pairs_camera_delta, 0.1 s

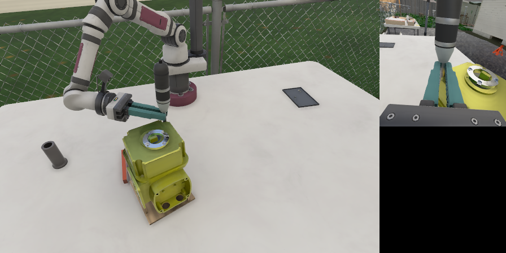R -74 -33 574, 98 19 -5, -16 61 -78, 10. Camera 561, -4 -76 -65

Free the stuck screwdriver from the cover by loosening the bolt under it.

position x=+0 y=-2 z=-1 rotation rx=+0.2 ry=+0.1 rz=-0.3 grip=-10
